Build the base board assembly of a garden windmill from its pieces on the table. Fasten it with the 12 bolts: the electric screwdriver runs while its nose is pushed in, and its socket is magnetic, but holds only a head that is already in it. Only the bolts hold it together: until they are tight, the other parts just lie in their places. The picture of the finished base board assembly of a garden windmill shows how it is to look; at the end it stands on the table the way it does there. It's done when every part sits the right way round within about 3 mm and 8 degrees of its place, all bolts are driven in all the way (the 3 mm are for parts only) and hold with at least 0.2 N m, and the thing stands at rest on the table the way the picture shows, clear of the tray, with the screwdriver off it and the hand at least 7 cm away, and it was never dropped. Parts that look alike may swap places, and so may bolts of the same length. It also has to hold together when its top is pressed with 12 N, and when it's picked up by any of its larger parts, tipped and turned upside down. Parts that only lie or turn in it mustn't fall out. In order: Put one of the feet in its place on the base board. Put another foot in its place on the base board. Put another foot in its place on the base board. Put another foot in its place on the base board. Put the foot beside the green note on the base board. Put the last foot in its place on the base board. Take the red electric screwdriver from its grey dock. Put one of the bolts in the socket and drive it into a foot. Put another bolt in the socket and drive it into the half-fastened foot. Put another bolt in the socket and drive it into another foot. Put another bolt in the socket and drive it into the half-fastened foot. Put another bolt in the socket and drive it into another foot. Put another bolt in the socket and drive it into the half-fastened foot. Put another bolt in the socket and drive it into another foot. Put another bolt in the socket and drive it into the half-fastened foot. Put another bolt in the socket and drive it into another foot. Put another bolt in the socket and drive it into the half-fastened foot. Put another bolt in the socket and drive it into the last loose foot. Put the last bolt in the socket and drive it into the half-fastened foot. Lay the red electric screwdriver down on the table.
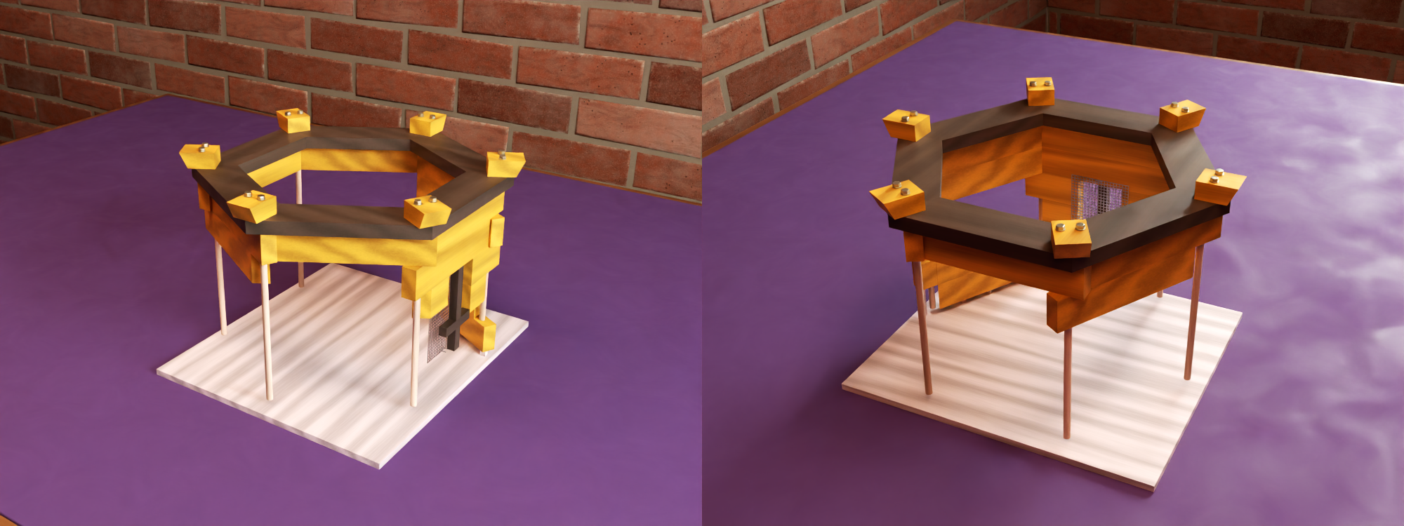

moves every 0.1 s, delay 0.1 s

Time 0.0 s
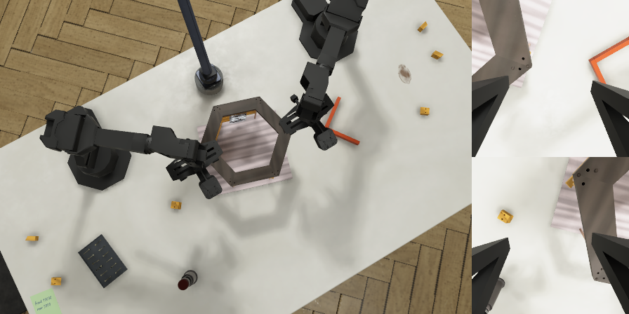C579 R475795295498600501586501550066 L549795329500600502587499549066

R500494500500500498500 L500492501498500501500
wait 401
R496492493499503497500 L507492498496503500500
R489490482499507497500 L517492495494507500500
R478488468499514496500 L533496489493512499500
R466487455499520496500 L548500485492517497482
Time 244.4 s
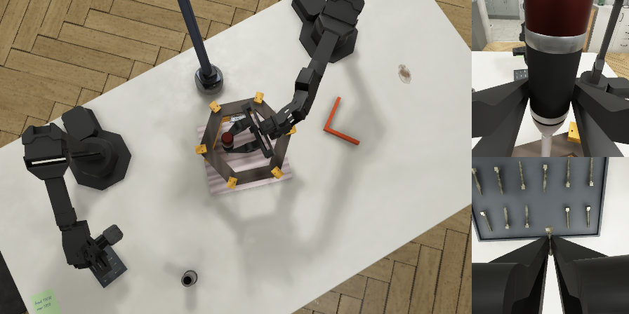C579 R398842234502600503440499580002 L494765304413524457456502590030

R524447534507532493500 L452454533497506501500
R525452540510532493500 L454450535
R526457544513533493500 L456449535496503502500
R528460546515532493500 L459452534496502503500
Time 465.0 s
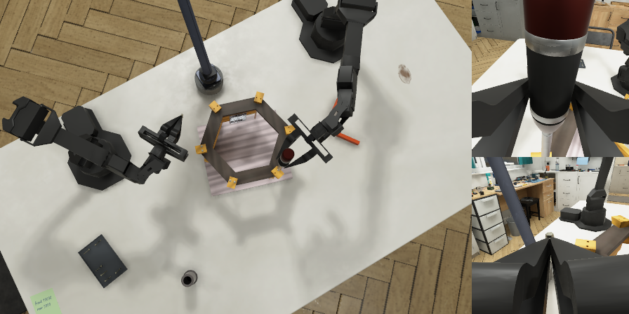C579 R465789331550512586586498450000 L533768293428526436434503575030

hold
hold
hold
hold
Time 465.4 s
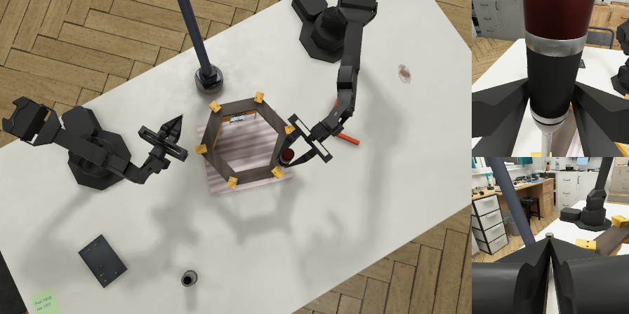C579 R465789331550512586586498450000 L533768293428526436434503575030

hold
hold
hold
hold
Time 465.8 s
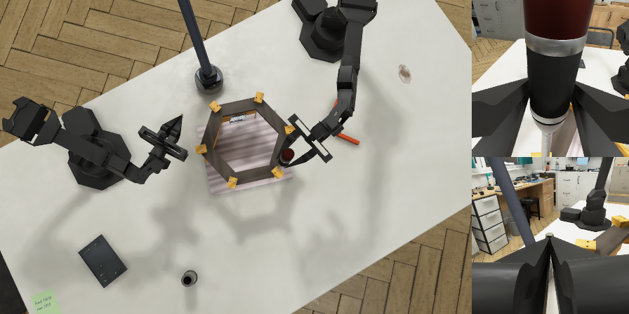C579 R465789331550512586586498450000 L533768293428526436434503575030

hold
hold
hold
hold
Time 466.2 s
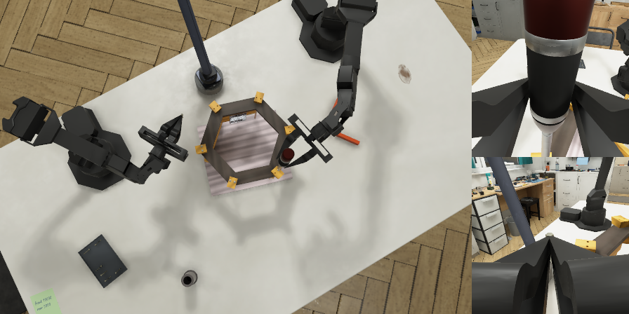C579 R465789331550512586586498450000 L533768293428526436434503575030

hold
hold
L502469508
hold
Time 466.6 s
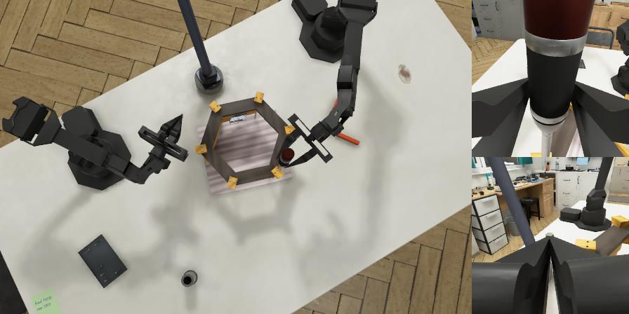C579 R465789331550512586586498450000 L533768293428526436434503575030

hold
hold
hold
hold
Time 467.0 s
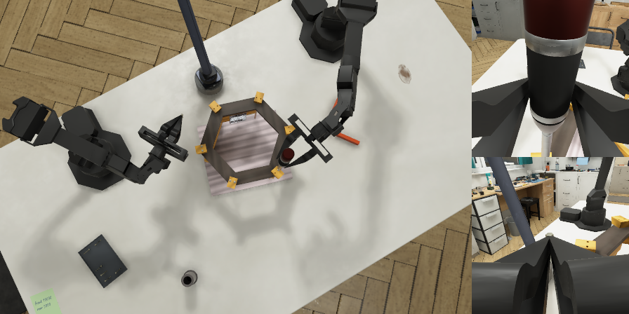C579 R465789331550512586586498450000 L533768293428526436434503575030

hold
hold
hold
hold
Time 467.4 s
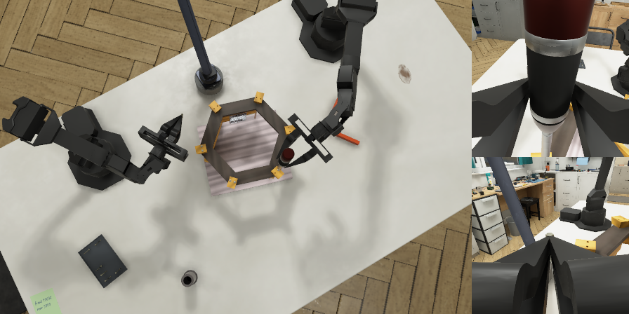C579 R465789331550512586586497450000 L533768293428526436434503575030

hold
hold
hold
hold
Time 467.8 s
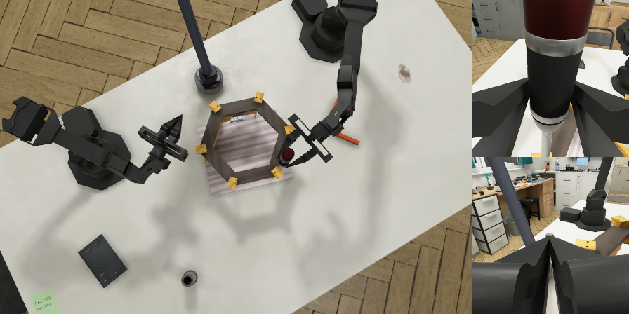C579 R465789331550512586586497450000 L533768293428526436434503575030

hold
hold
hold
hold
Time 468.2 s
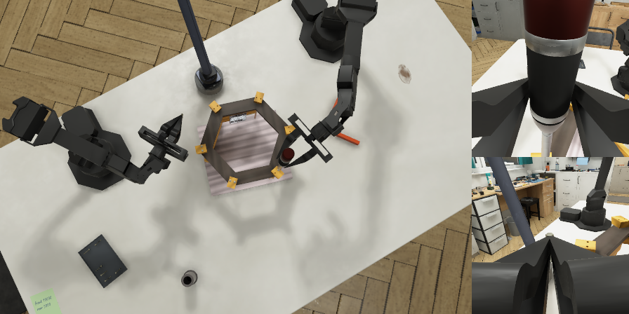C579 R465789331550512586586497450000 L533768293428526436434503575030

hold
hold
hold
hold
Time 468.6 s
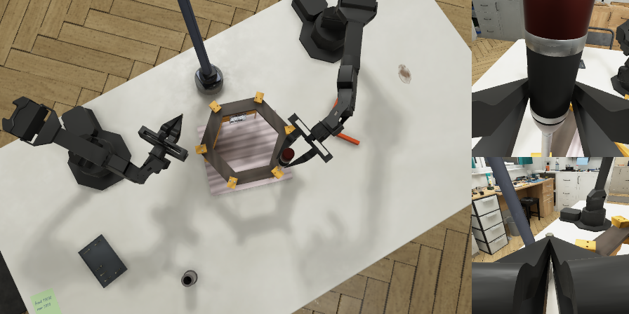C579 R465789331550512586586497450000 L533768293428526436434503575030

hold
hold
hold
hold
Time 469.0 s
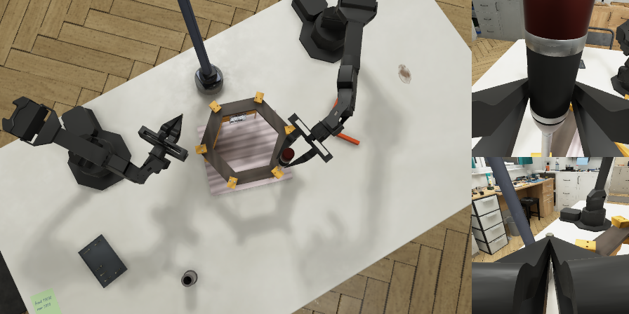C579 R465789331550512586586497450000 L533767293428526436434503575030

hold
hold
hold
hold
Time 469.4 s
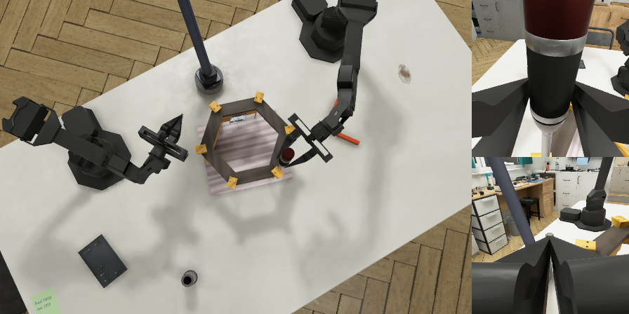C579 R465789331550512586586497450000 L533767293428526436434503575030

hold
hold
hold
hold
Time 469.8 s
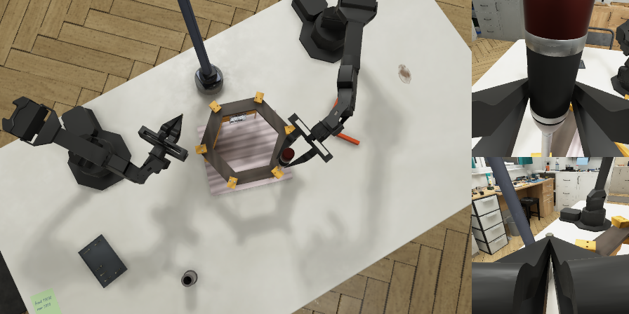C579 R465789331550512586586497450000 L533767293428526436434503575030

hold
hold
hold
hold
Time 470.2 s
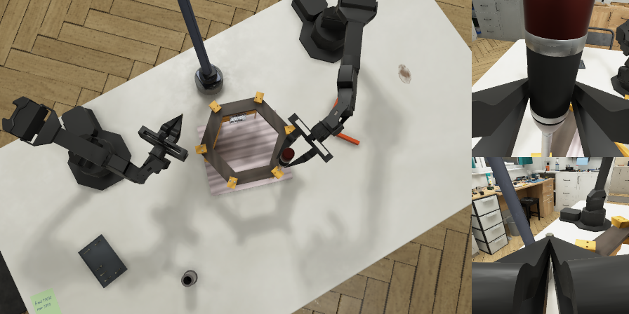C579 R465789331550512586586497450000 L533767293428526436434503575030

hold
hold
hold
hold
hold
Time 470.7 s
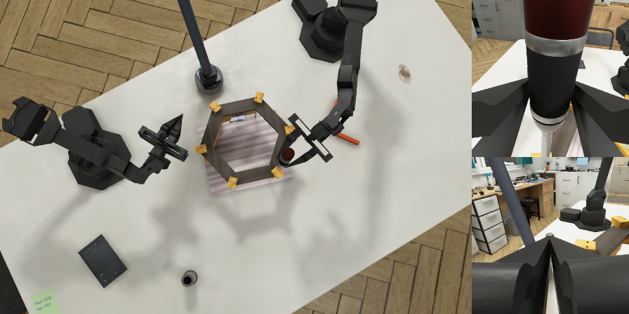C579 R465789331550512586586497450000 L533767293428526436434503575030

hold
hold
hold
hold
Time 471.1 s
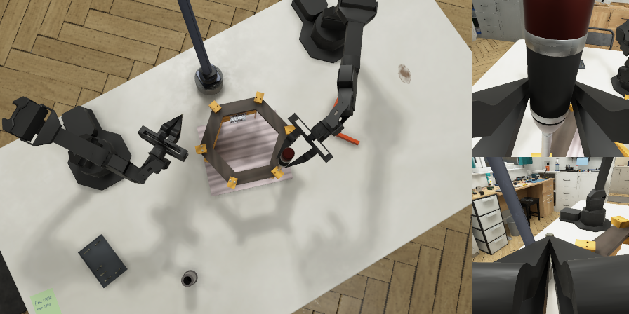C579 R465789331550512586586497450000 L533767293428526436434503575030

hold
hold
hold
hold
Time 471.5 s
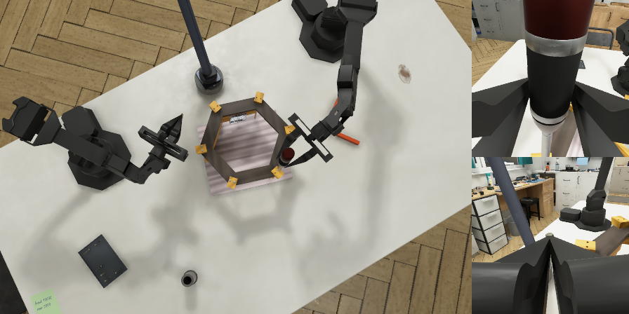C579 R465789331550512586586497450000 L533767293428526436434503575030

hold
hold
hold
hold
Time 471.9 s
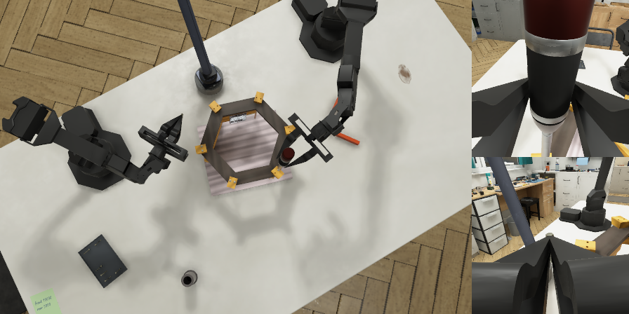C579 R465789331550512586586497450000 L533767293428526436434503575030

hold
hold
hold
hold
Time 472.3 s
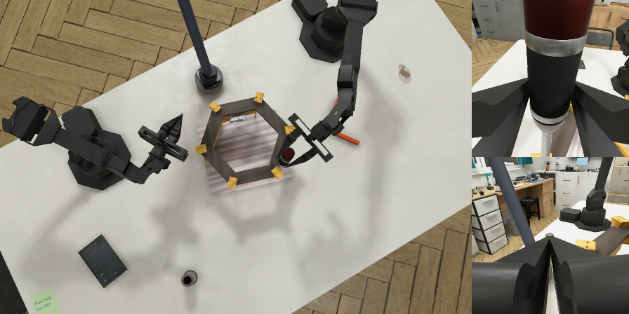C579 R465789331550512586586497450000 L533767293428526436434503575030

hold
hold
hold
hold
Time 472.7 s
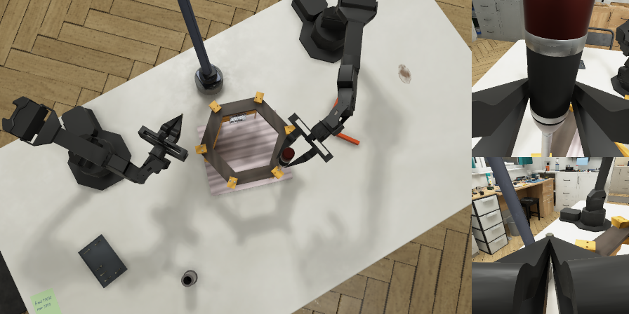C579 R465789331550512586586497450000 L533767293428526436434503575030

hold
hold
hold
hold
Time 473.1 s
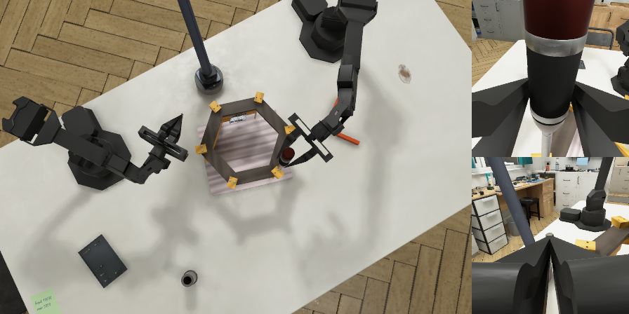C579 R465789331550512586586497450000 L533767293428526436434503575030

hold
hold
hold
hold
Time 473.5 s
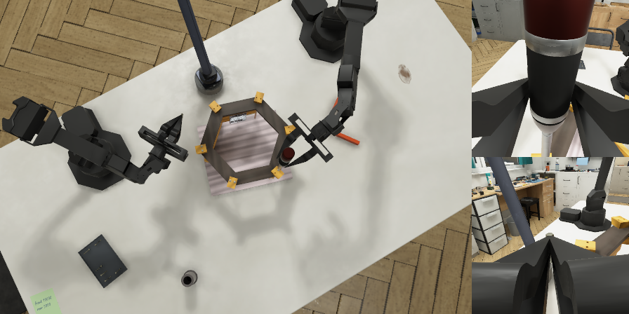C579 R465789331550512586586497450000 L533767293428526435434503575030

hold
hold
hold
hold
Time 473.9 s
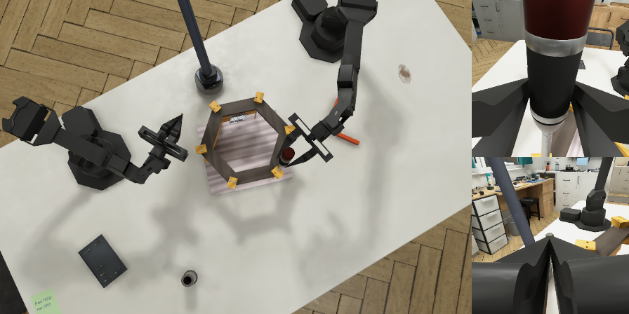C579 R465789331550512586586497450000 L533767293428526435434503575030

hold
hold
hold
hold
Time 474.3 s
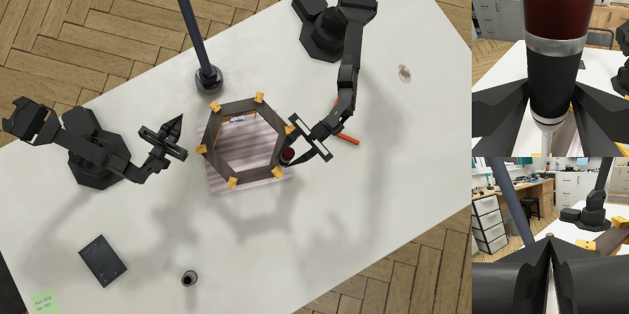C579 R465789331550512586586497450000 L533767293428526435434503575030

hold
hold
hold
hold
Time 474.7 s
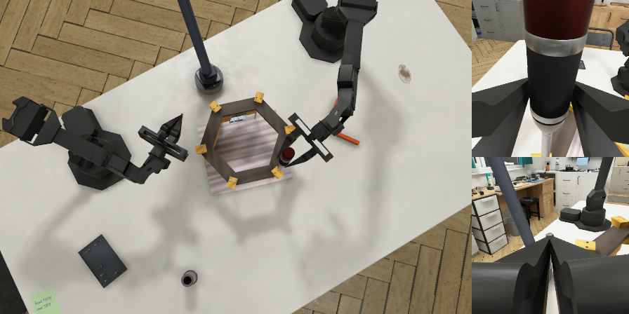C579 R465789331550512586586497450000 L533767293428526435434503575030

hold
R501495499499500498500
R504502490496502500500
R507512478492505502500
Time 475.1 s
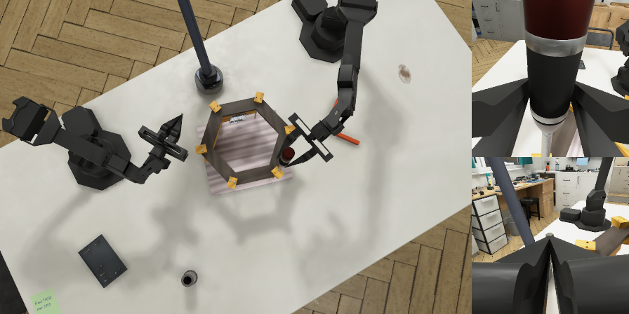C579 R465789331550512586586497450000 L533767293428526435434504575030

R509524463486508504500
R509533451482510506500
R505537444480511508500
R501538441479511510500
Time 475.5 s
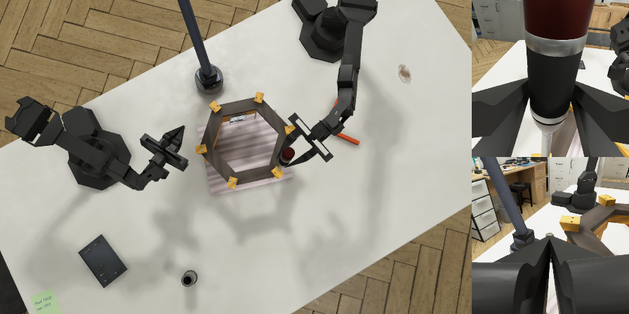C579 R466796323554525580583496445000 L533767293428526435434504575030

R496537438479511510500
R492536436479510511500
R487534433480510511500
R484532431481509512500
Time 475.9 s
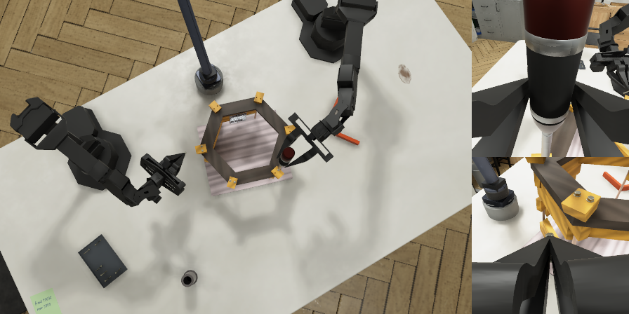C579 R465810304558548566577493437000 L533767294428526435434504575030

R478530431481509512500
R474529432482508513500
R469528434482508513500
R466527436483507513500
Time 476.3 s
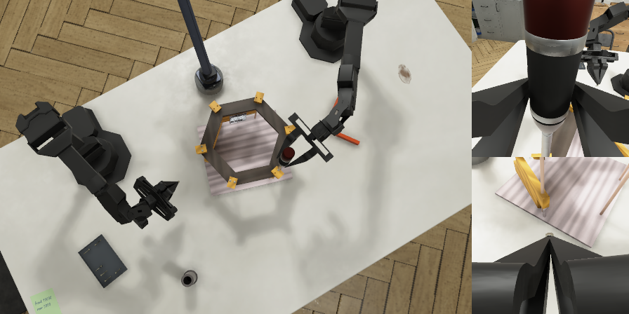C579 R458821284555568549572492431000 L533767294428526435434504575030

R462525438484507513500
R458524439484506513500
R455522441485506514500
R452521442485505515500
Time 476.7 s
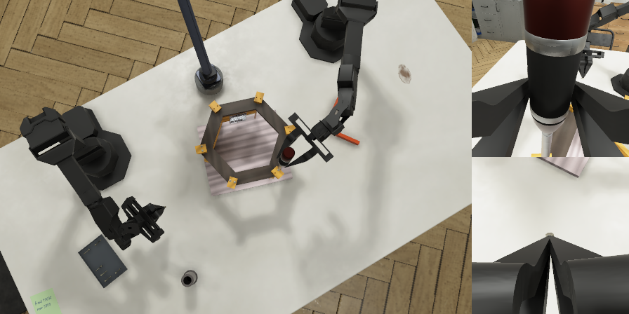C579 R445831265546582533567491427000 L533767294428526435434504575030

R450520445486505515500
R447520448487505515500
R444518451488504515500
R441517454488504515500
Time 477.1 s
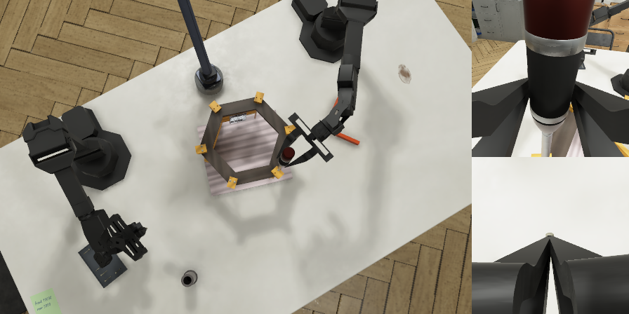C579 R429839249532593519564493424000 L533767294428526435434504575030

R438515457489503515500
R437514460489503515500
R441512465491502514500
R448510470492501512500
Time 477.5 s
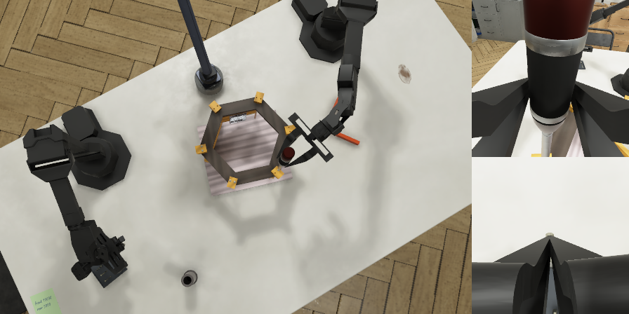C579 R410846237516598508562496422000 L533767294428526435434504575030

R460509475494501510500 L501474507
R470507480495500507500
R481507487497500505500
R487507492
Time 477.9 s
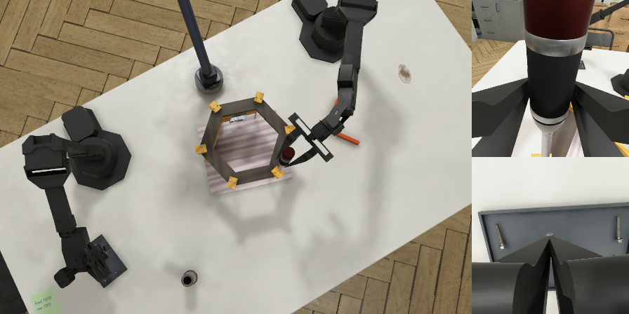C579 R395850230504600503561500421000 L533767294428525435434504575030

R492506494498500502500
R495506495
R501494498499500500500 L500488503498500501500
R503492499499500499500
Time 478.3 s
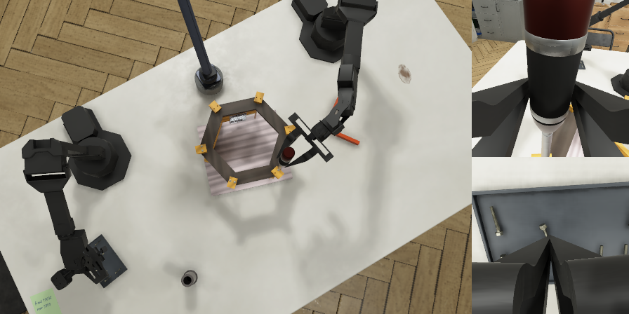C579 R392853229502600502561500421000 L533767294428525435434504575030

hold
hold
hold
hold
hold
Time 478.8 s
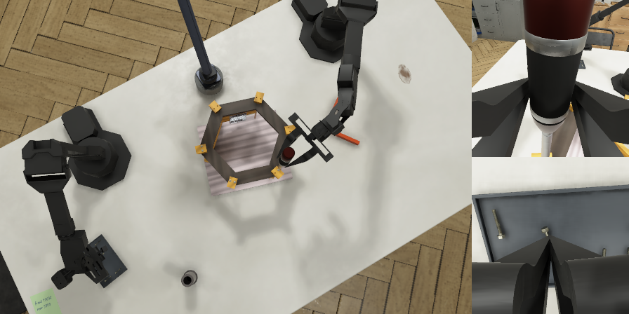C579 R392853229502600504561501421000 L533767294428526435434504575030

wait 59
R501491495
R502480488495499500500
R502467479493498500500
R501463468493497500500
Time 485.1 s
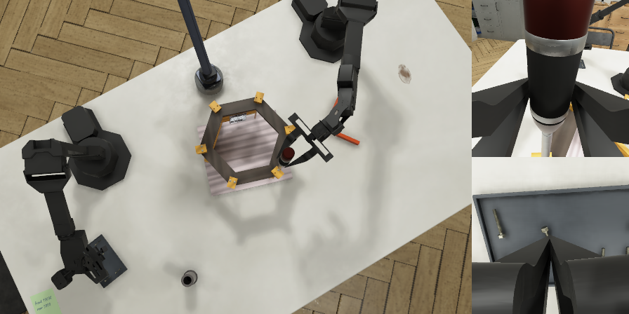C579 R392852229502600503561501421000 L533767294428526436434504575030

R499468463494496500514
R497483468496496500512
R495499477497498501500
R494507487498499501500
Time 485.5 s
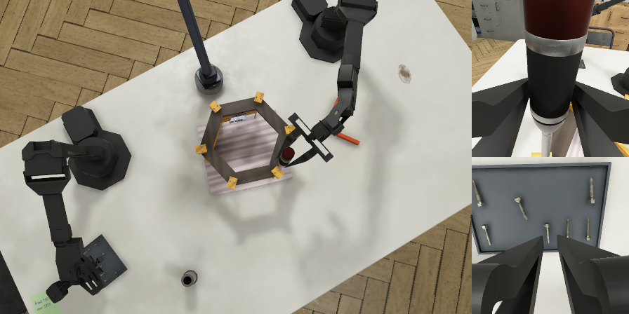C579 R392845220502600499565498424012 L533767294428526436434504575030

R496509494499500500500
R497507495499500500500
R497505496
R498504497
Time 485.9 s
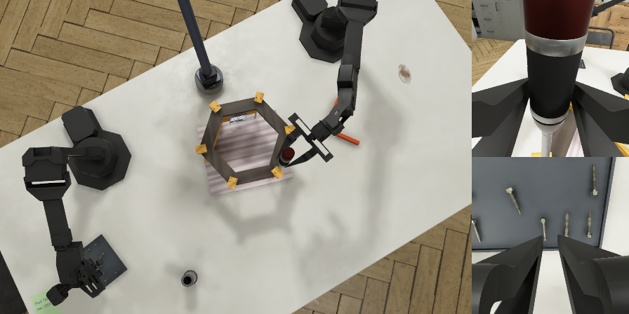C579 R391848218502600499565499424012 L533767294428526436434504575030

R498503497
hold
hold
hold
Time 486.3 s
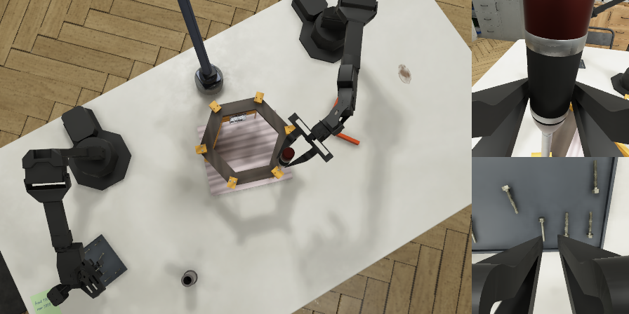C579 R391850218502600499565498424012 L533767294428526436434504575030

R499499499
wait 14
R499500499
R498505500
R498511501
R497512501
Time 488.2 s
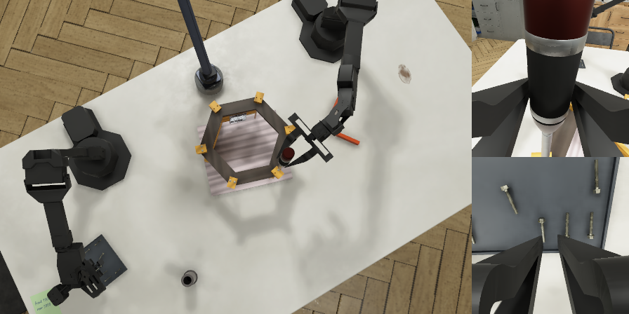C579 R391851218502600499565498424012 L533767294428526436434504575030

R496511501
R496508501
R497507501
R498506500
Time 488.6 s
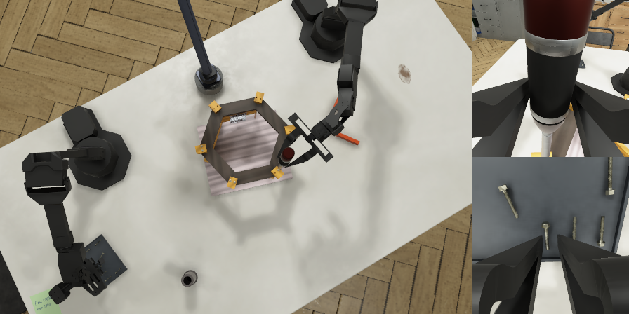C579 R390854219502600499565498424012 L533767294428526436434504575030

R499505499
R499505499
R499505499
hold
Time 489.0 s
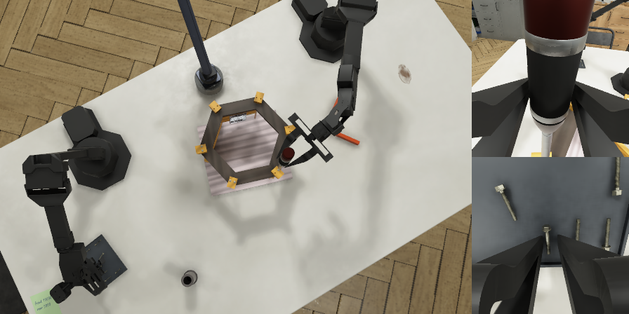C579 R390857219502600499565498424012 L533767294428526436434504575030

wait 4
R498502499499500500496
R498501499
R499500498
R500499498499500500497
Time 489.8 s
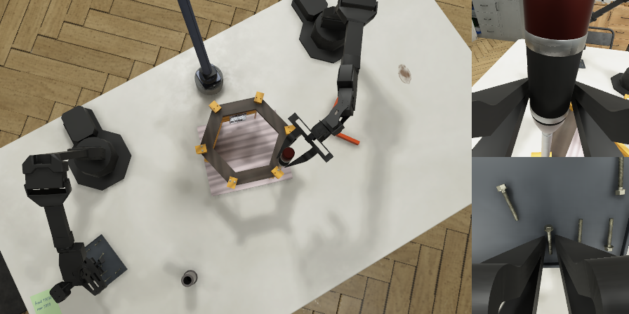C579 R390857219502600499565499424008 L533767294428526436434504575030

hold
R501500497499500500497
hold
hold
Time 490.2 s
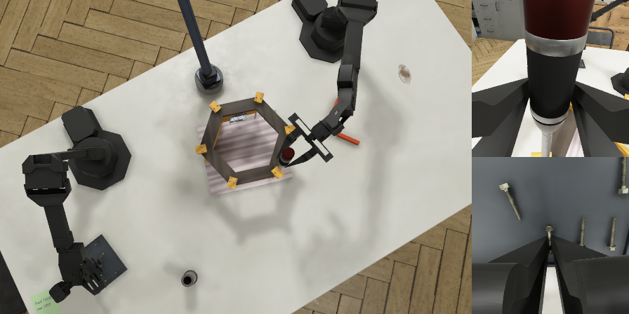C579 R389857219501600500564499424002 L533767294428526436434504575030

R501497496498500500505
R501487493497500499500
R501477491496499499500
R501469491
